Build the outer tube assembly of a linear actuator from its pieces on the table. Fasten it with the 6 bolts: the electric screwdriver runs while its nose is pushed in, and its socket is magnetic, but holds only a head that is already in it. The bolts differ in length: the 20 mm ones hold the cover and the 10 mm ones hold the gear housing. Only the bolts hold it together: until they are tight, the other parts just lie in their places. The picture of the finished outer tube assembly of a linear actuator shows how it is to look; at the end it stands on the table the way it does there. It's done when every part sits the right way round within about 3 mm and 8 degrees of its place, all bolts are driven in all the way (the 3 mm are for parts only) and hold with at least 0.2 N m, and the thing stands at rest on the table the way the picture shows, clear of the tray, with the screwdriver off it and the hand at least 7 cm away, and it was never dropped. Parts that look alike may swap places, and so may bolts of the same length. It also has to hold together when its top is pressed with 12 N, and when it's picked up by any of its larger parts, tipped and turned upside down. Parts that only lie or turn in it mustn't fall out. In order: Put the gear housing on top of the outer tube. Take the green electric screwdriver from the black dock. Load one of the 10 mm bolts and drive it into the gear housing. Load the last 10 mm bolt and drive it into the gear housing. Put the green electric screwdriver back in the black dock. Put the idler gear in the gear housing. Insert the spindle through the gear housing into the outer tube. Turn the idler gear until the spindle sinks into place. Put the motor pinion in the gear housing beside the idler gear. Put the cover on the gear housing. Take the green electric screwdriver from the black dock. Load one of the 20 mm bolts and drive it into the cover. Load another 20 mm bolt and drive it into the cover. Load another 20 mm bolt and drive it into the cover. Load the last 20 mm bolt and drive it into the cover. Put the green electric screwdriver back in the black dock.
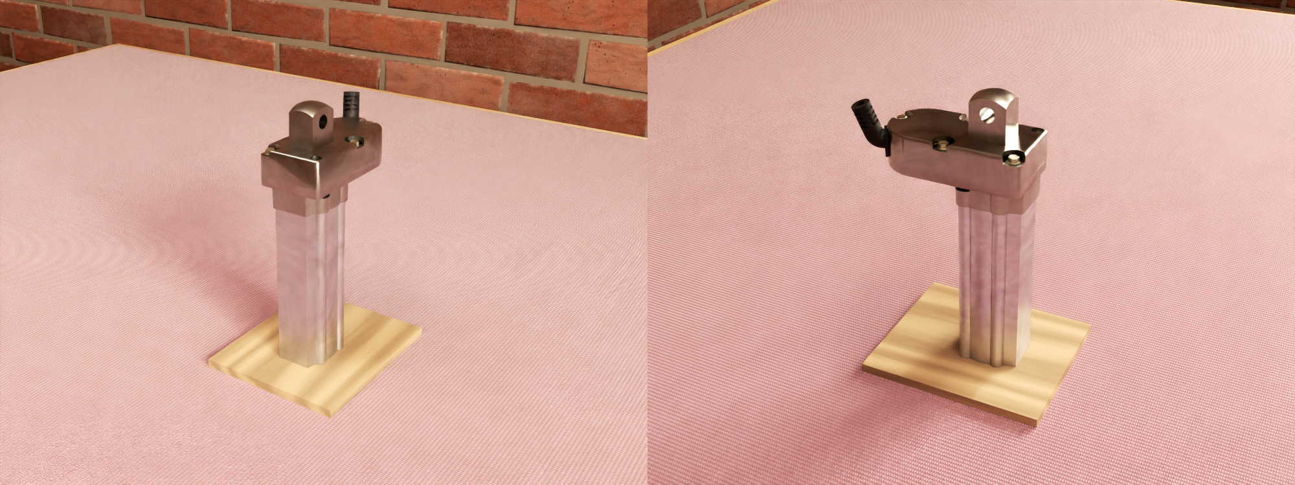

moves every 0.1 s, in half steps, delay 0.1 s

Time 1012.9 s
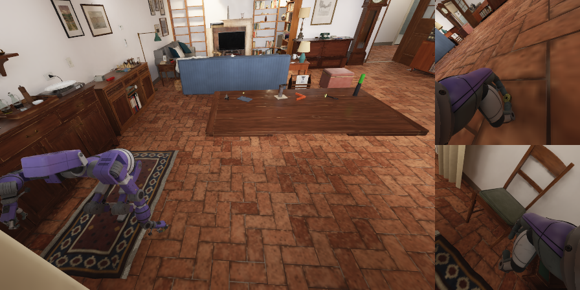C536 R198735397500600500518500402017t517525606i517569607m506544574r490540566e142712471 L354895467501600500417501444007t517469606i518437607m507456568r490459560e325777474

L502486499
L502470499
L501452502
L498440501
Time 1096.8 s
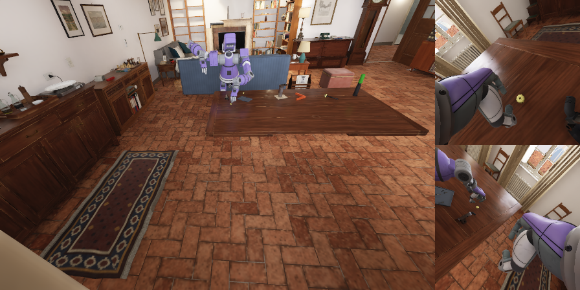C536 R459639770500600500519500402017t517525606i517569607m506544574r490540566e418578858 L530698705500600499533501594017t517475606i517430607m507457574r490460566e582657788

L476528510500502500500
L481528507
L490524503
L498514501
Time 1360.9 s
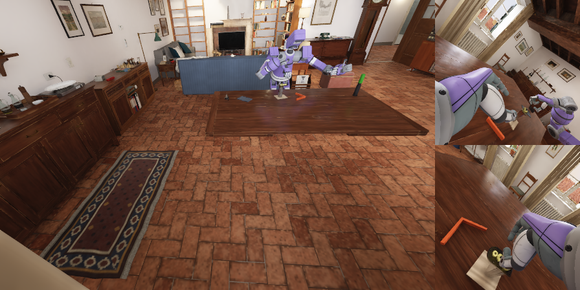C536 R674654738502600498529498404008t517530606i518564607m506543574r490540566e617654793 L775639733407513533533501594024t515480624i515426625m506456575r490460566e817658809

Rt500502500i500495500
Rt500503500i500495500
Rt500503500
Rt500503500i500497500
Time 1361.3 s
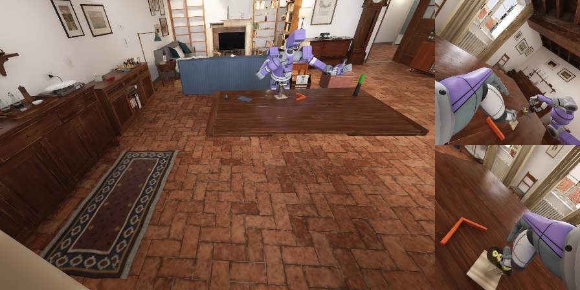C536 R674654738502600498529498404004t517532606i518560608m506543574r490540566e617654793 L775639733407513533533501594024t515480624i515426625m506456575r490460566e817658809

Rt500503500
Rt500503500i500499500
Rt500500499i500498499
Rt501504497i501494497m500500498r500500498
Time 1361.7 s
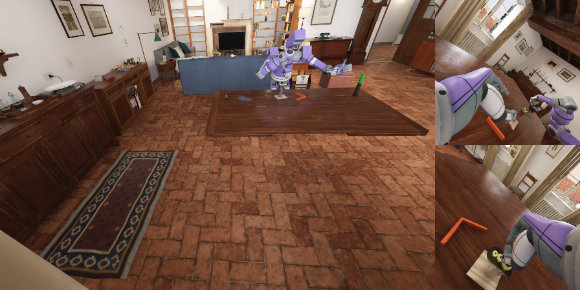C536 R674654738502600498529498404000t517536606i519556608m506543574r490540566e617654793 L775639733407513533533501594024t515480624i515426625m506456575r490460566e817658809

Rt501508495i502491495m500500497r500500497
R503508501500502500500t501508496i502492496m500500497r500500497
R508522503500508500500t499498503i499505503m500500502r500500502
R513538505501516502500i499505503
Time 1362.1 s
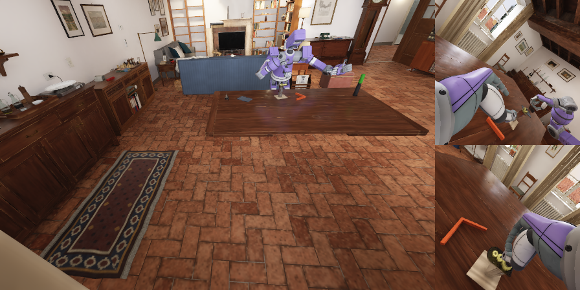C536 R674655738502600498528498404000t518540604i520551605m506543572r490540563e617654793 L775639733407513533533501594024t515480624i515426625m506456575r490460566e817658809

R518554505501524502500
R517558503501524502500i499502500
R513554503501518502500
R505538502501508502500
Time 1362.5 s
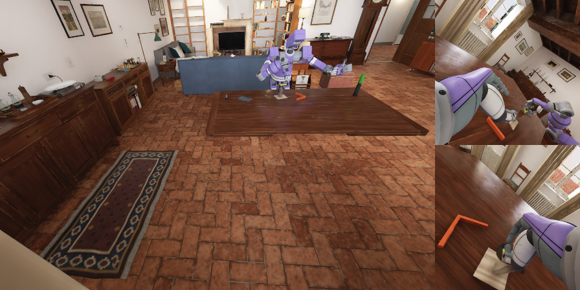C536 R678665739501600499514499401000t517538607i519556608m507543574r490540566e619659794 L775639733407513533533501594024t515480624i515426625m506456575r490460566e817658809

R503524501
R500512500
hold
hold
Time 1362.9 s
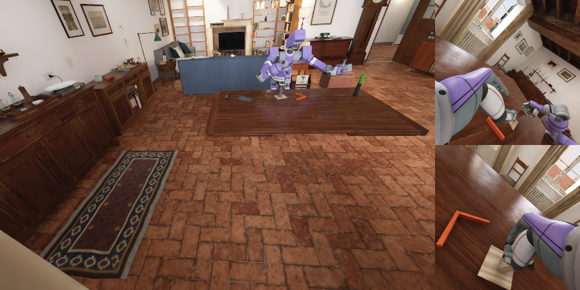C536 R678671739500600499510499401000t517537607i519556607m507543574r490540566e620662796 L775639733407513533533501594024t515480624i515426625m506456575r490460566e817658809

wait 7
R500502500
hold
R498500501
R496500500
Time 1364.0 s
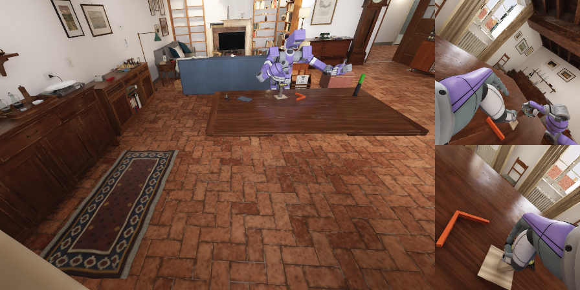C536 R678671739500600499511499401000t517537607i519556607m507543574r490540566e620662796 L775639733407513533533501594024t515480624i515426625m506456575r490460566e817658809

hold
R497500499
R497500499
R496500500
